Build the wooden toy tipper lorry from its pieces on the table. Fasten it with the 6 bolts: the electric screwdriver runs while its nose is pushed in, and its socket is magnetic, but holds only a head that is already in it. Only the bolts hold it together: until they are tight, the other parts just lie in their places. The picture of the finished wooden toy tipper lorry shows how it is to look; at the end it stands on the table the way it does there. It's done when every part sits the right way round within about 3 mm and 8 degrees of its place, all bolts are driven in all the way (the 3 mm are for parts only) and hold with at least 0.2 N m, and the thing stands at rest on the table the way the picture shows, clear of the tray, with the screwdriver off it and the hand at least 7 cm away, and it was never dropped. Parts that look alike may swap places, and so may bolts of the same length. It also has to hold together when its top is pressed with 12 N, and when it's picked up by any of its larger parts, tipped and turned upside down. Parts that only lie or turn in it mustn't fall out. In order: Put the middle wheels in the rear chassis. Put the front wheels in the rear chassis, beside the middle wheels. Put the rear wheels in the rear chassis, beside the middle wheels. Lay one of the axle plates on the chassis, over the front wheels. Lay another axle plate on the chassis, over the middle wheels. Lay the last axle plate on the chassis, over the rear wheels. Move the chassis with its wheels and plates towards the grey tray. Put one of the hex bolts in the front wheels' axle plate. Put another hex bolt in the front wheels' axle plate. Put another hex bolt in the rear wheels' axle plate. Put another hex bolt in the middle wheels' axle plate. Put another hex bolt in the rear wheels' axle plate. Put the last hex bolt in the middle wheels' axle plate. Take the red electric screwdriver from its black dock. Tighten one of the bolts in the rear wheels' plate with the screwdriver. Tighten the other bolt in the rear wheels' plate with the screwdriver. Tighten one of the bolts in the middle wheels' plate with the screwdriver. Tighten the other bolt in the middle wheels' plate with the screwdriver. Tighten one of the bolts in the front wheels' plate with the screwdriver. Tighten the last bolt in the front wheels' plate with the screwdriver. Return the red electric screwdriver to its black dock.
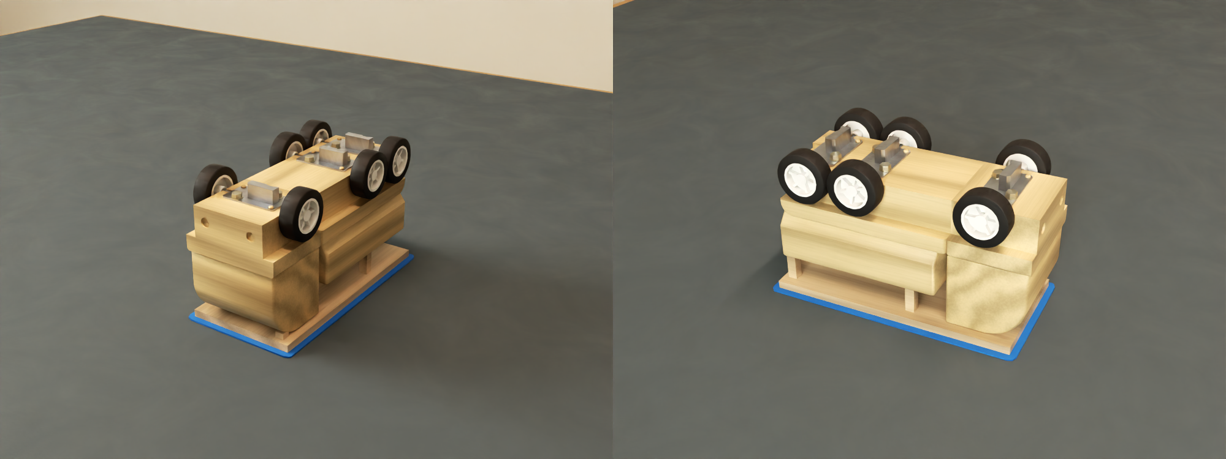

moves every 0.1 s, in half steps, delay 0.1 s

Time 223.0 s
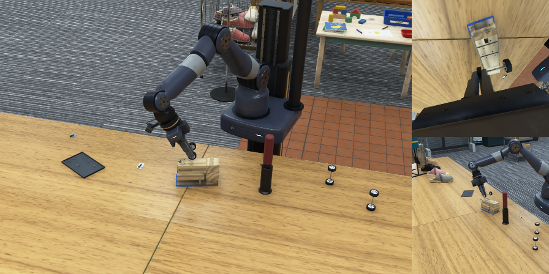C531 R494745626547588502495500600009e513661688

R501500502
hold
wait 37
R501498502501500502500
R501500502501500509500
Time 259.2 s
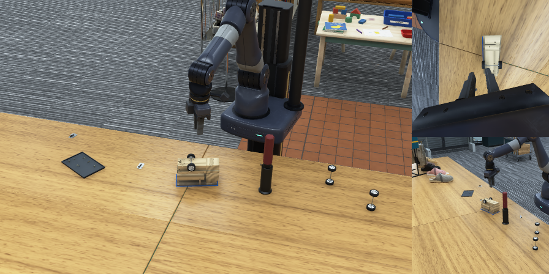C531 R501727641496599512534513407024e537639706

R581448494519456512500
R586458494517454513500
R591466491517454513500
R589474487517454516500
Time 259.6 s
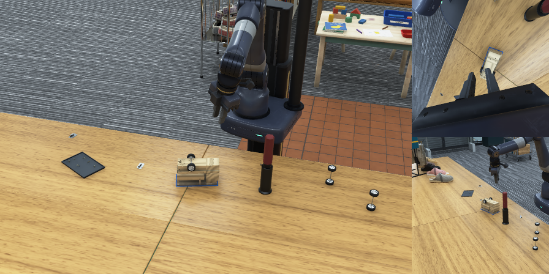C531 R519715639481596522561529426024e547638707

R591480484516450518500
R591488484514450519500
R595492483514448522500
R593494480509448523500
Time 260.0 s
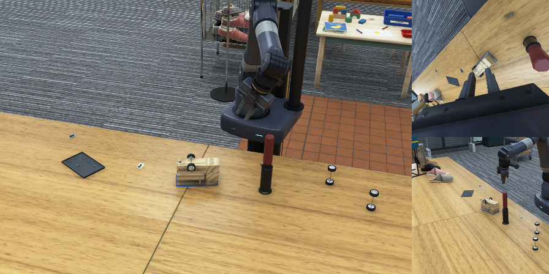C531 R539711635459589522578546458024e557638705

R594494477506446525500
R593496475504446526500
R597498475501446525500
R597500475499446524500
